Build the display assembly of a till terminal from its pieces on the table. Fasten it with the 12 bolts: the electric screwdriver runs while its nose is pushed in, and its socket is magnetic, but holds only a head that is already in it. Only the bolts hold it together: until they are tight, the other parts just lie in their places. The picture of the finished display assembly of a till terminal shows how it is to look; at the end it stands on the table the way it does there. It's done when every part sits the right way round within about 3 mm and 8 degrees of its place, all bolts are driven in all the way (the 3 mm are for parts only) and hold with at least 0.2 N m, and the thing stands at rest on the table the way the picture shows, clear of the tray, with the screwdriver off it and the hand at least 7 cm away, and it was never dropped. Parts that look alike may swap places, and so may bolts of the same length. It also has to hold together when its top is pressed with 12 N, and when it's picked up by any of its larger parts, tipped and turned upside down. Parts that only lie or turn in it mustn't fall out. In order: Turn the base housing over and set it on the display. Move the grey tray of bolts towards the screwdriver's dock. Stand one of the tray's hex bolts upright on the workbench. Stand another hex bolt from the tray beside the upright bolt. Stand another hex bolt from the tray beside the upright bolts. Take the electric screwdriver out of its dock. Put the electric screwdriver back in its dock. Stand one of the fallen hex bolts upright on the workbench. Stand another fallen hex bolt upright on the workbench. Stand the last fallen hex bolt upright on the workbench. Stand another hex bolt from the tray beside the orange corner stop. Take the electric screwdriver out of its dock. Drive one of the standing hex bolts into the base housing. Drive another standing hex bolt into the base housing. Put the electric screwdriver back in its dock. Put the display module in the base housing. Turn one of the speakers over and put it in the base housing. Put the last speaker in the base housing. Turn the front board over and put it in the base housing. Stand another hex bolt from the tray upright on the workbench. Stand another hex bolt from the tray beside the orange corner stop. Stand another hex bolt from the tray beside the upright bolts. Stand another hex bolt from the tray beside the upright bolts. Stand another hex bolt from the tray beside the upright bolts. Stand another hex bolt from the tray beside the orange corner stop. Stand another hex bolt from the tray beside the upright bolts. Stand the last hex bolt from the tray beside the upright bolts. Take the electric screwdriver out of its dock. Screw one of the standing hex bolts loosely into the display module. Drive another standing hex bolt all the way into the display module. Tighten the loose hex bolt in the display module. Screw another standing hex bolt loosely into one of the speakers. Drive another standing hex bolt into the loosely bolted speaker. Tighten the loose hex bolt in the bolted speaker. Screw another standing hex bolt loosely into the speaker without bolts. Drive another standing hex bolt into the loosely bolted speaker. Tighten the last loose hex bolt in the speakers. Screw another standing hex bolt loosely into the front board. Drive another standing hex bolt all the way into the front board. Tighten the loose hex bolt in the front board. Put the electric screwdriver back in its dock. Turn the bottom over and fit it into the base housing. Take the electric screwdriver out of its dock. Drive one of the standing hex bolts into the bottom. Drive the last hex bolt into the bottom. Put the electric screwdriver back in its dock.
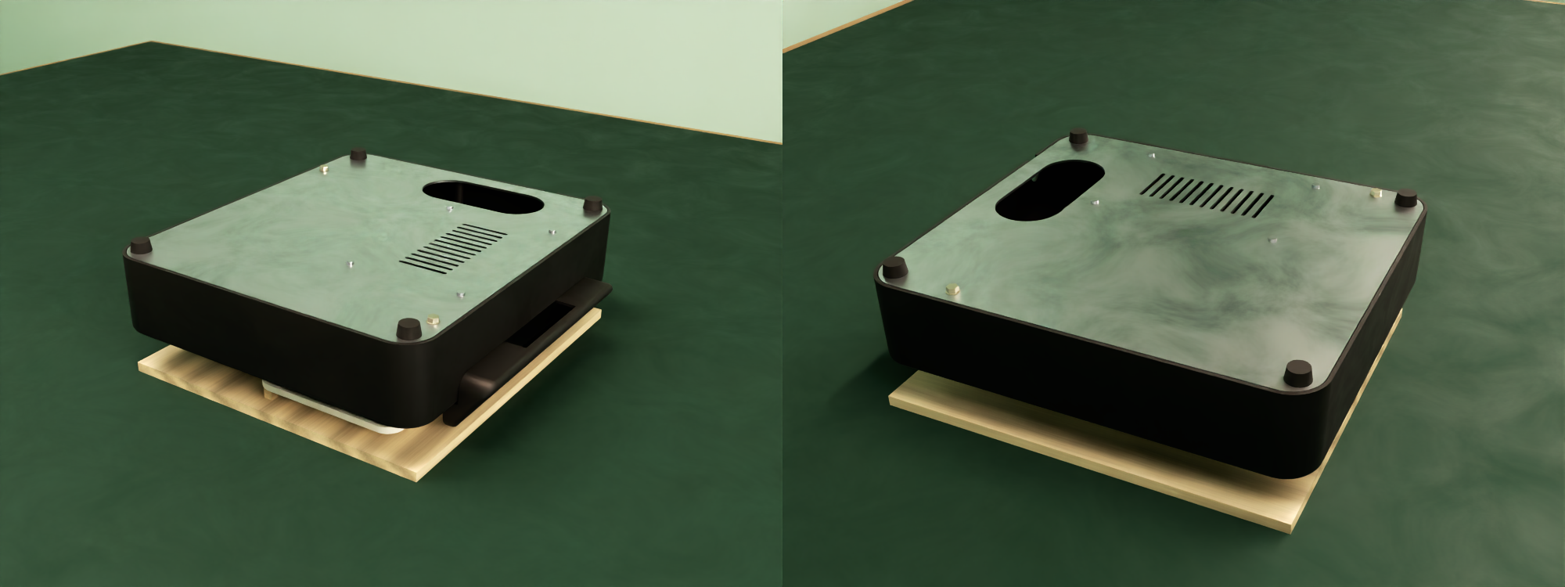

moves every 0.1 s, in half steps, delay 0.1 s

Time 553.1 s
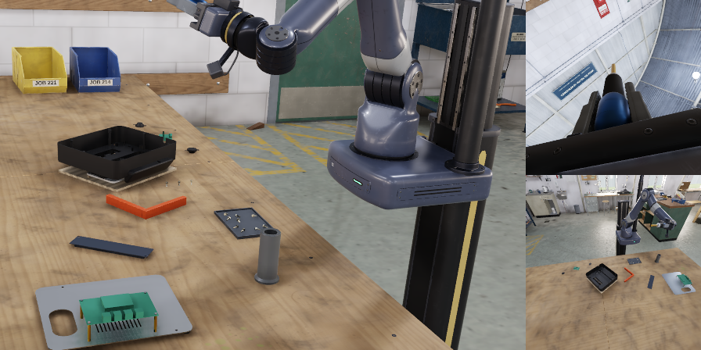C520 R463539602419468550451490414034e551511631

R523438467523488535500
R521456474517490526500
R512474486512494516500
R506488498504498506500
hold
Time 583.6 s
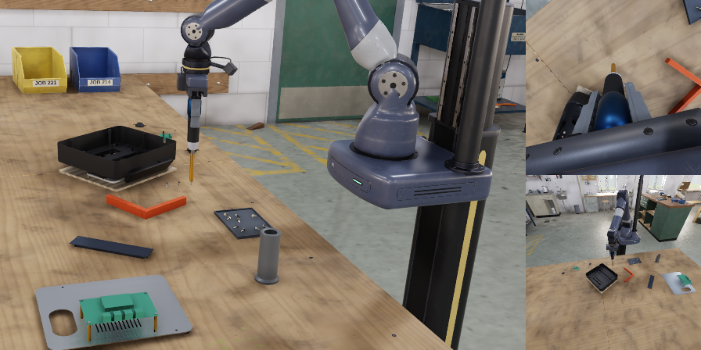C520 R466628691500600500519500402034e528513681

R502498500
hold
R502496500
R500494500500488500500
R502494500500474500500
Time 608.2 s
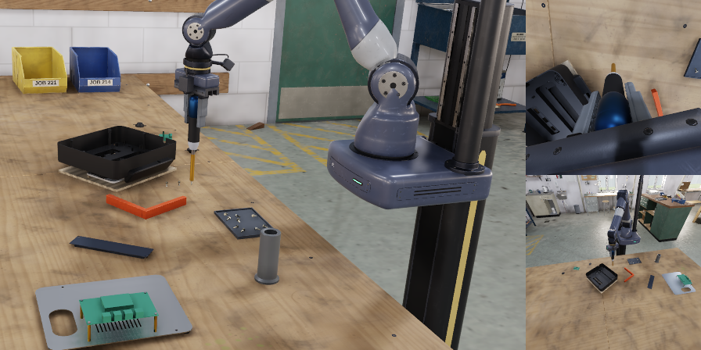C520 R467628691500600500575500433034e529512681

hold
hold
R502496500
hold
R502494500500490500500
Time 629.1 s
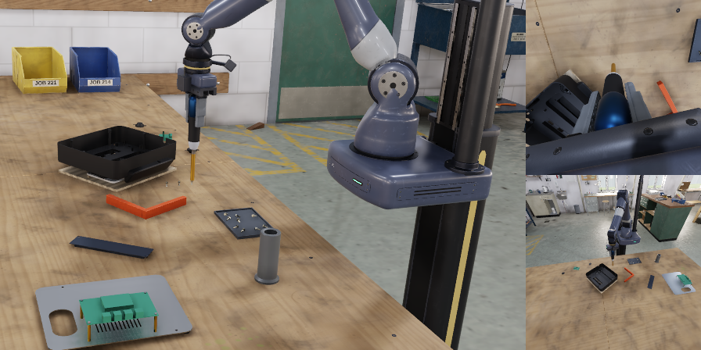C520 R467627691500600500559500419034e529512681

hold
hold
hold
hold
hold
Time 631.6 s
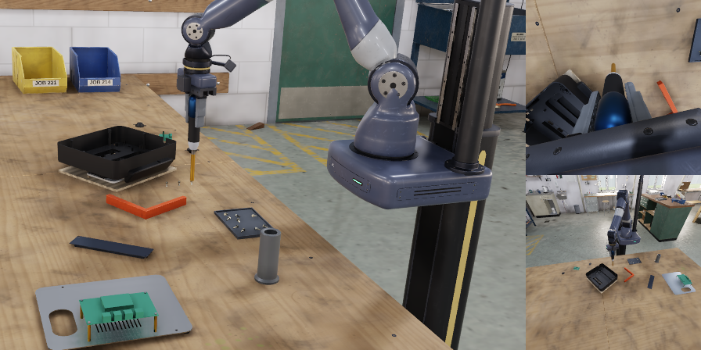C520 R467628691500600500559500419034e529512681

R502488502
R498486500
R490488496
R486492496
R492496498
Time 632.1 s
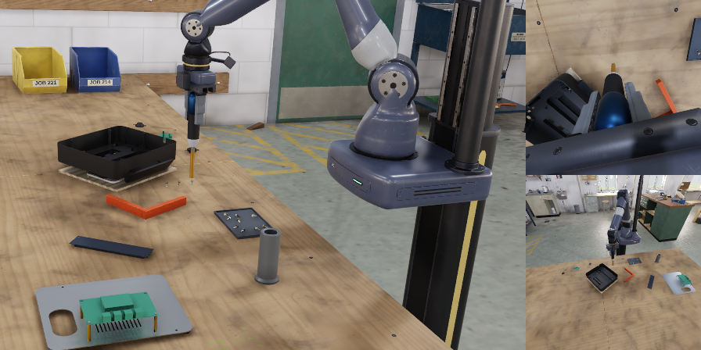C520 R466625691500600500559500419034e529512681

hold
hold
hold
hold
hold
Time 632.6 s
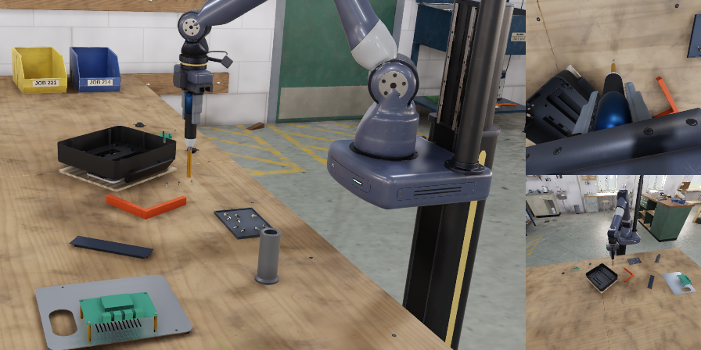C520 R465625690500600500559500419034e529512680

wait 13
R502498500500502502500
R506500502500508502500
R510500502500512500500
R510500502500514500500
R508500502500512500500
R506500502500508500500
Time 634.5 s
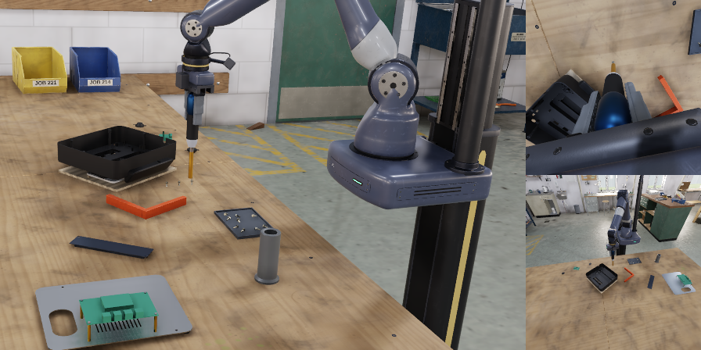C520 R466626691500600500553500415034e529512681

hold
hold
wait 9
R504500500
R506504500
hold
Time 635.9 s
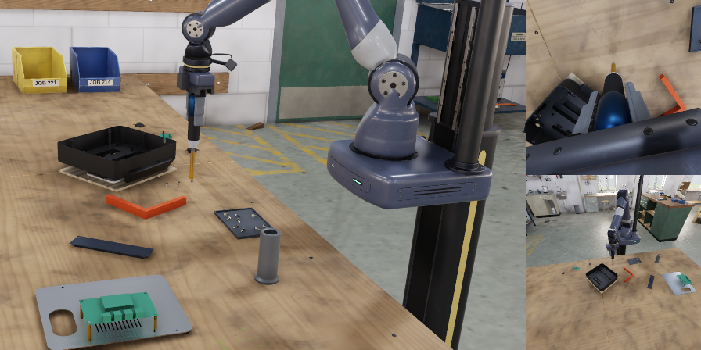C520 R467627691500600500550500413034e529512681

R502500502
R502500502
hold
hold
R502500498
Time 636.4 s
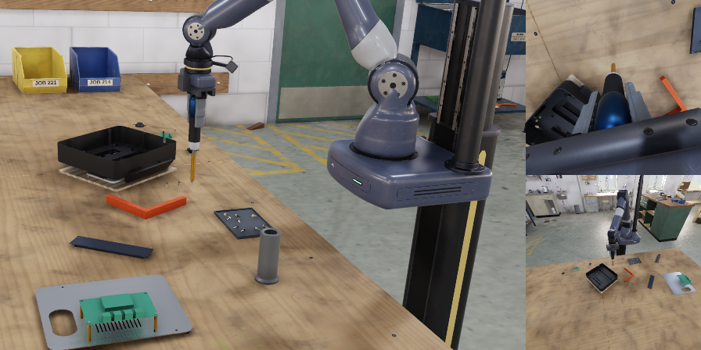C520 R467628691500600500550500413034e529512681

hold
R502498500
hold
hold
hold
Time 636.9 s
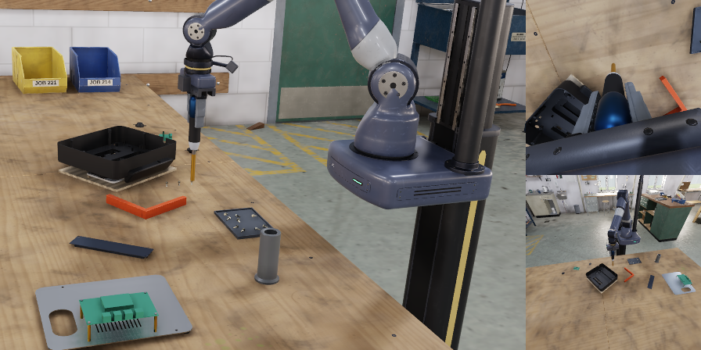C520 R467628691500600500550500413034e529512681

hold
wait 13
R500500500
R500498500
R500498500
R500496500
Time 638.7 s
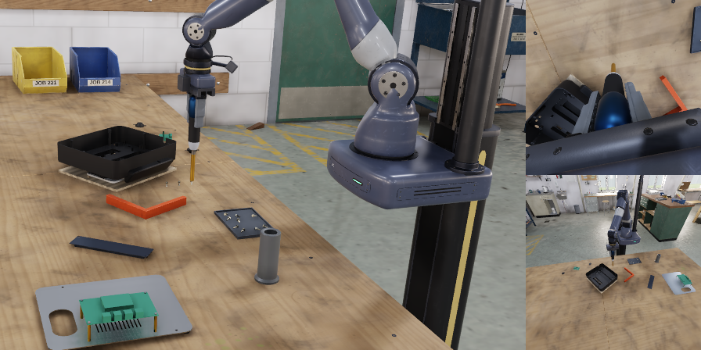C520 R467628691500600500550500413034e529512681

R502494500
R502494500500508500500
R502494500500520500500
R502494500500522500500
R502496500500512500500
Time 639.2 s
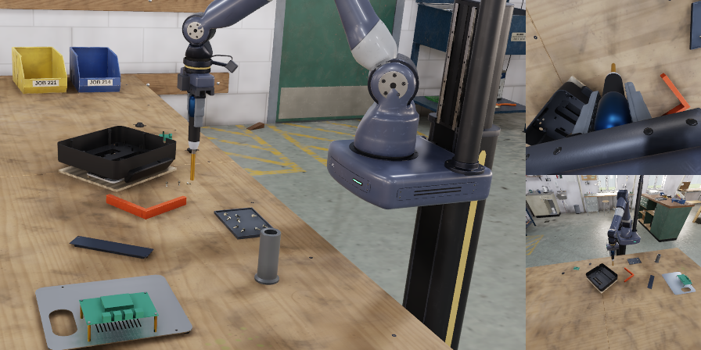C520 R467627691500600500543500410034e529512681

R502498498
R500500498
R500500500
R502500502
hold
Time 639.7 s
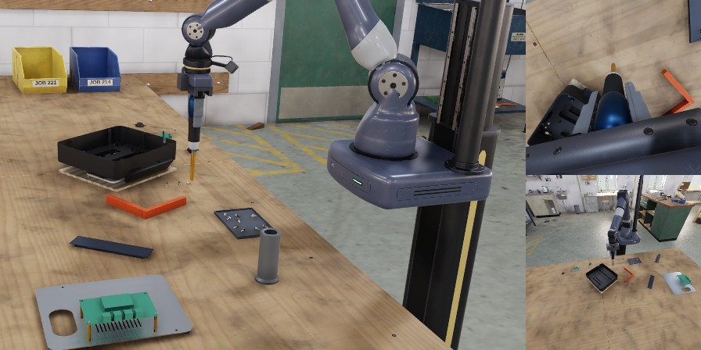C520 R467627691500600500538500408034e529512681

R502498502
R500498502
hold
hold
hold
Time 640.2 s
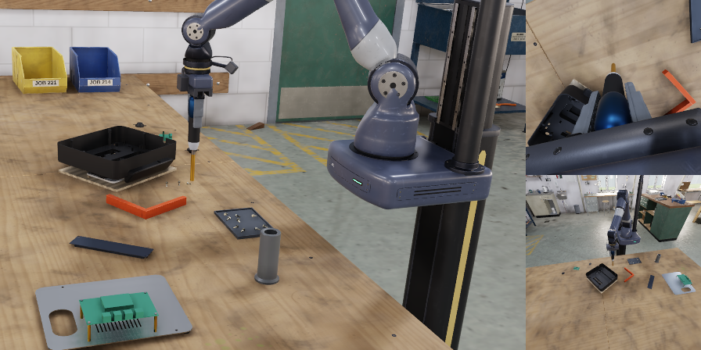C520 R467628691500600500538500408034e529512681

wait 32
R502498498
hold
R502500500
hold
hold
R502496500
hold
hold
hold
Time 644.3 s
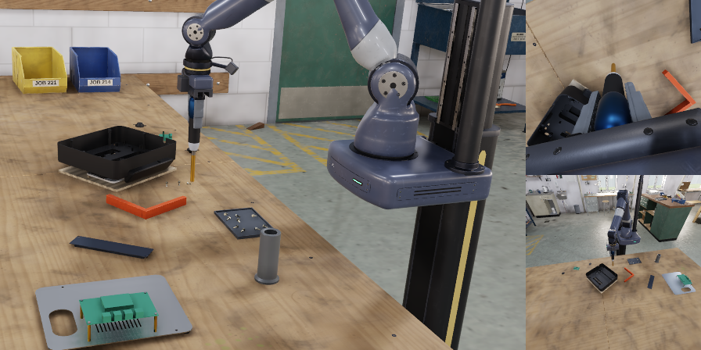C520 R467628691500600500538500408034e529512681

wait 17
R502492500
R502484500
R500462500
R500440500
R500430498
R502436498
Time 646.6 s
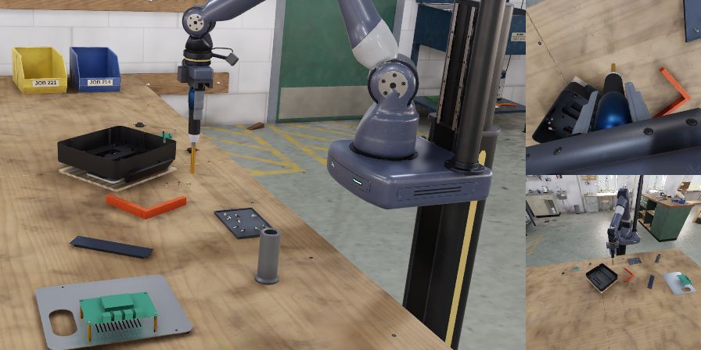C520 R467623691500600500538500408034e533510680

R502460500
hold
hold
hold
hold
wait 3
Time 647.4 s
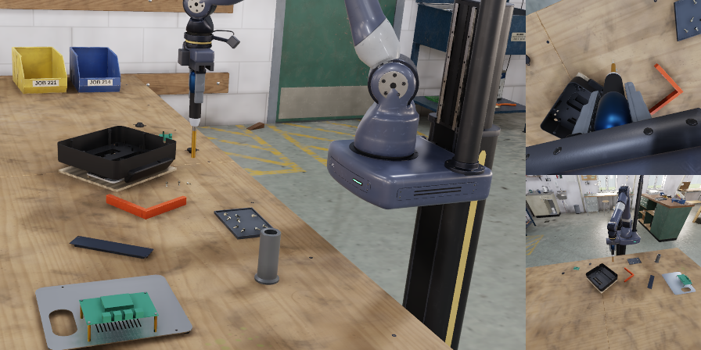C520 R467612691500600500538500408034e537507680

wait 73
R498494494496504502500
R492486482486510504500
R483478466474516507500
R473468449464524511500
R461454441454530515500
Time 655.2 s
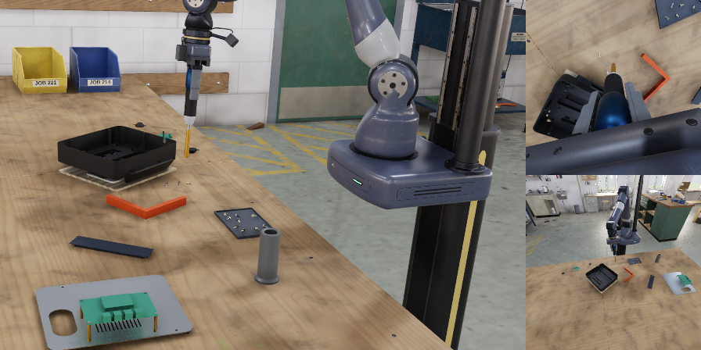C520 R464609685495599486530488405034e537507680

R448436437448534517500
R439422441444534519500
R437412446441532521500
R437400454441532523500
R441388465441532523500
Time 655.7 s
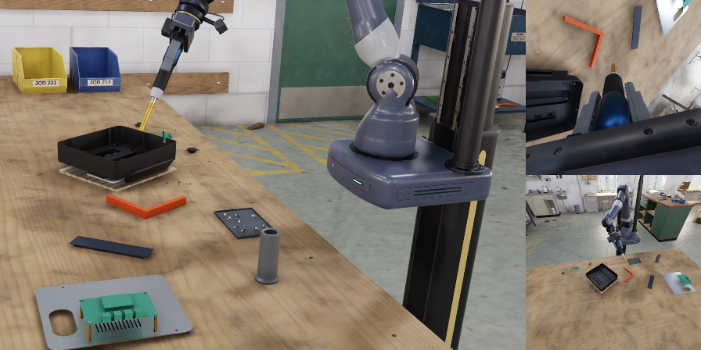C520 R449590669469578445507444417034e539506683

R440374481441532525500
R438364498441532527500
R442360517441530527500
R449356529441528527500
R459352543441526529500
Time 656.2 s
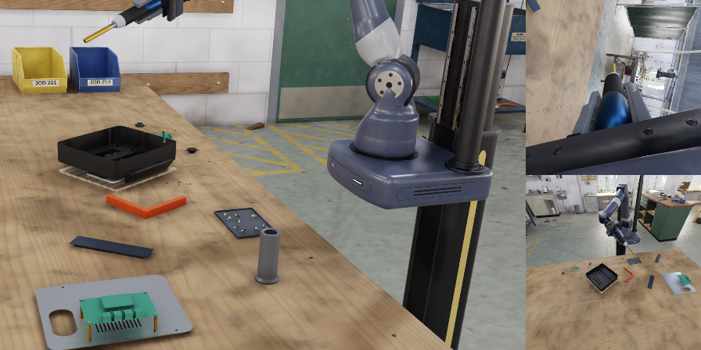C520 R432555667437530428506410457034e543505685

R467350557441526531500
R474350571443526531500
R482354582443524531500
R494358596443522533500
R507366604443522535500
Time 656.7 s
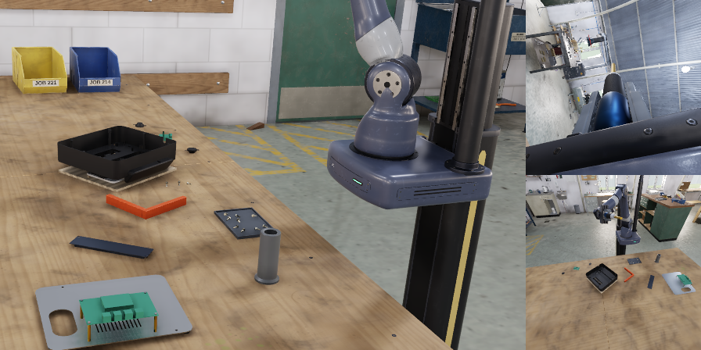C520 R424515686421473444528404505034e545504687

R521378609445522533500
R534396603451518531500
R536418591459514527500
R530442569469510521500
R521466541482508514500
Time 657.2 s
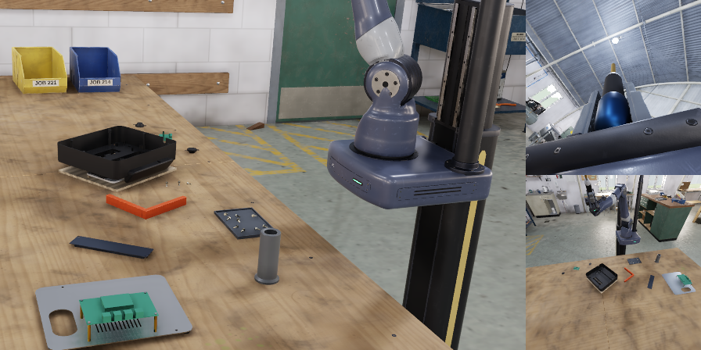C520 R431487713428434478556426537034e546504690

R510486514492504506500
hold
hold
hold
hold
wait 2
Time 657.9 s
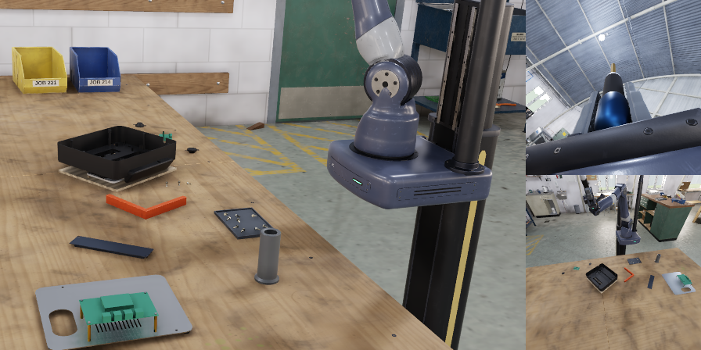C520 R433484716430430484560431540034e547504690

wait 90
R498504488504498498500
R491520466514494494500
R481540440524490489500
R474562413534486481500
R475582395545484477500
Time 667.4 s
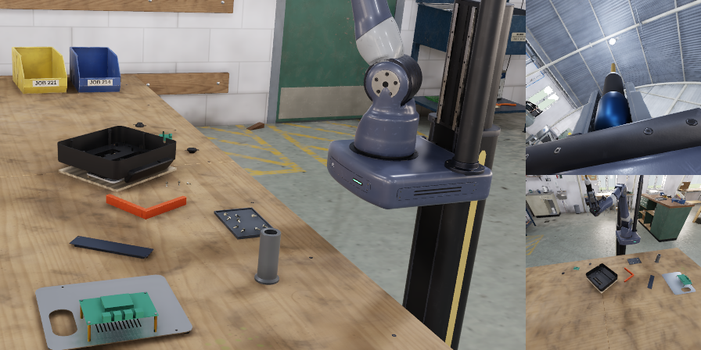C520 R430490709427436474554424535034e546504689

R479600387553480473500
R485614392557478471500
R490626398559476471500
R500634406557474473500
R514636418557474475500
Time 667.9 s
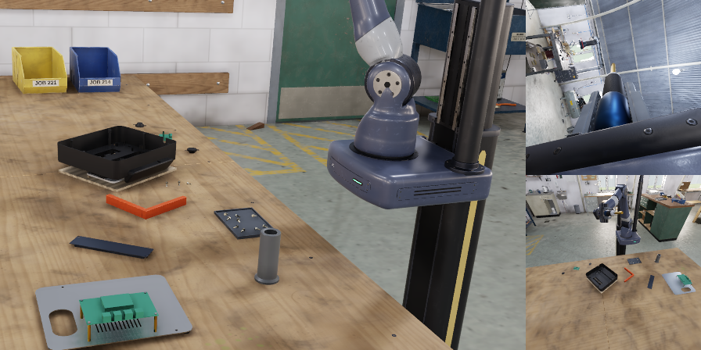C520 R424519680425479438528404499034e543505687

R526638431559474475500
R535634449559474475500
R543634467559472475500
R548628485557472477500
R554626499559472477500
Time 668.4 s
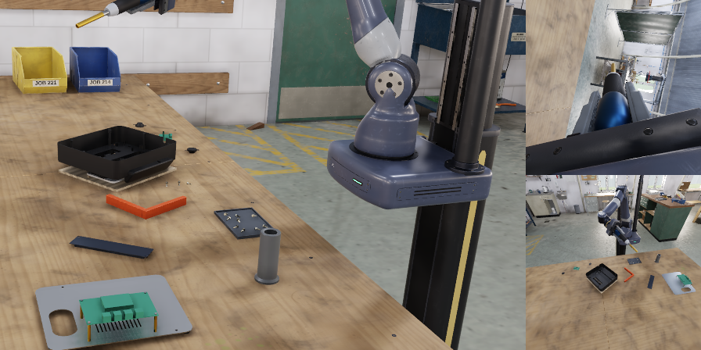C520 R431557663444534425512413452034e539506685

R558616509559472477500
R557606523559472479500
R555594537556472481500
R553586549558470481500
R553572557558470481500
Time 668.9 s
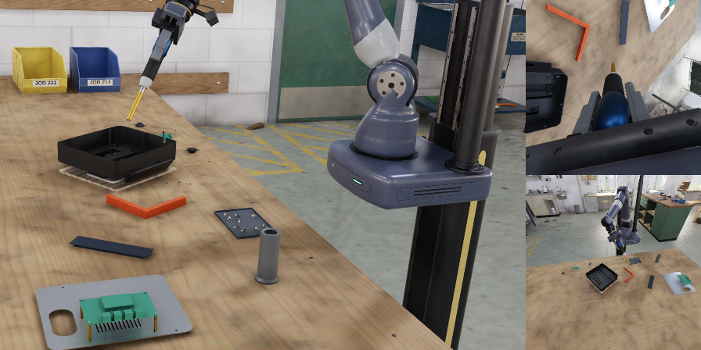C520 R446589668474581447515449415034e537508682

R550558565556470483500
R542542565552472485500
R531528559544478487500
R519518546534482491500
R509508530522488495500
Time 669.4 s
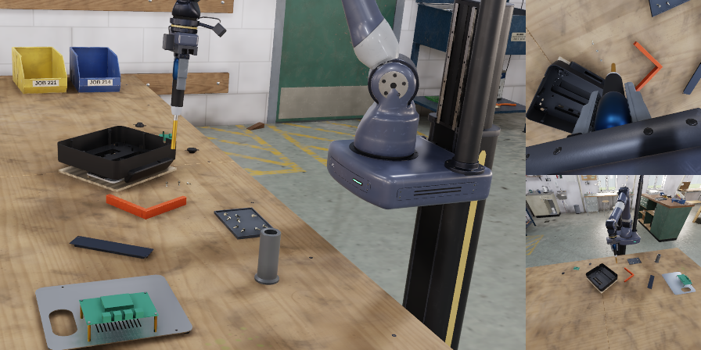C520 R458604684498599490534492406034e534509679

hold
R502498502
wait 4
R502496500
hold
hold
R502500500500502500500
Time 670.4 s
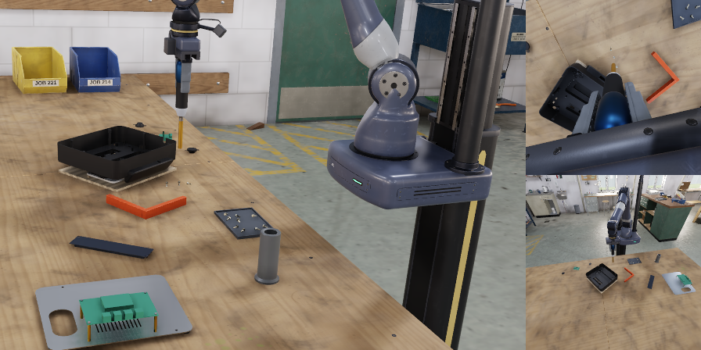C520 R459606688500600500539500408034e533509679

R500508500500508500500
R498524502500516500500
R496544502500528500500
R496558502500536500500
R496564502500536500500
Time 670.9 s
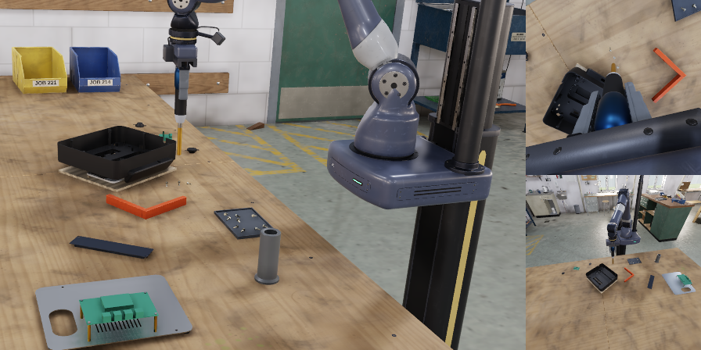C520 R458612688500600500527500404034e530511679

R496556502500528502500
R498538502500516502500
R500518500500508500500
R502506500
hold
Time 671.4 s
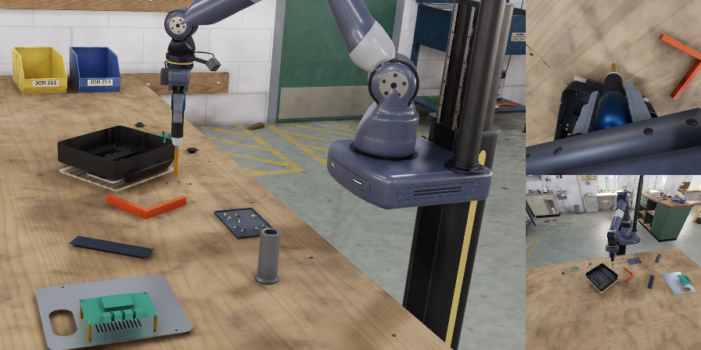C520 R457625689500600500505500400034e524516680

hold
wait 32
R504498500
R510500498
R512500496
R512500496
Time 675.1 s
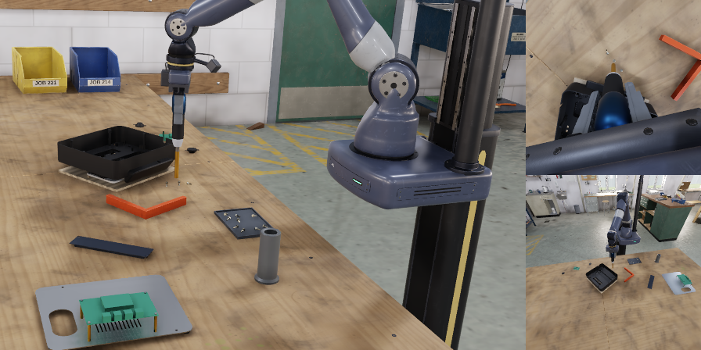C520 R458626689500600500505500400034e524516680

R510498498
R506498498
hold
hold
hold
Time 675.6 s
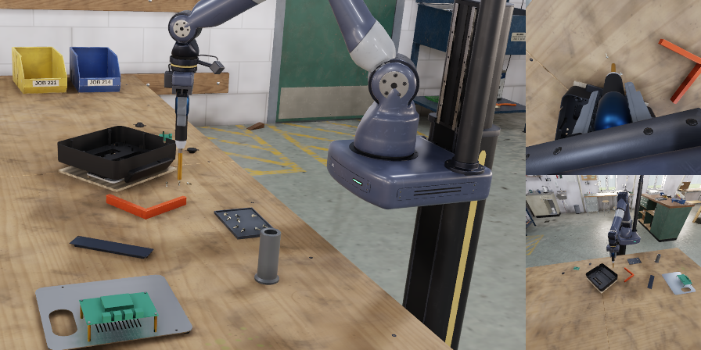C520 R459626688500600500505500400034e525515680

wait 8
R502500500
R502502498
R502502498
R500500500
R500500500
R502500500
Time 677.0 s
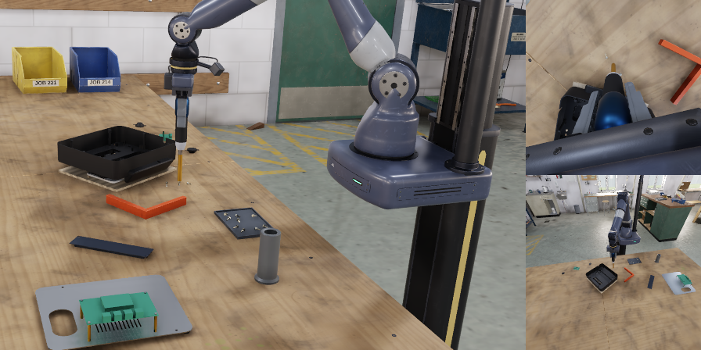C520 R459627688500600500505500400034e524516680

hold
hold
R502498500
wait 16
R502498502
R502496502
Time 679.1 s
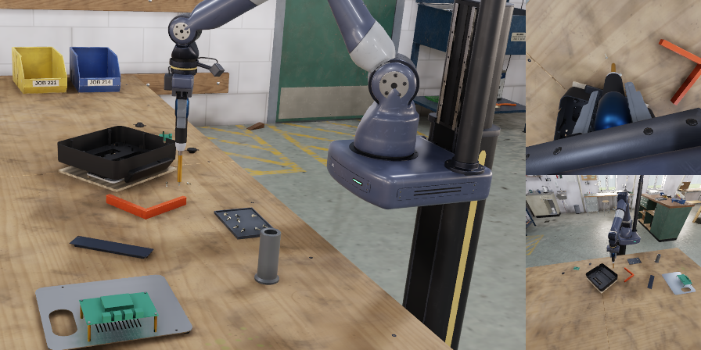C520 R459628687500600500505500400034e524516680

hold
R500496500
R500494498
R502494498500498500500
R502494500500488500500
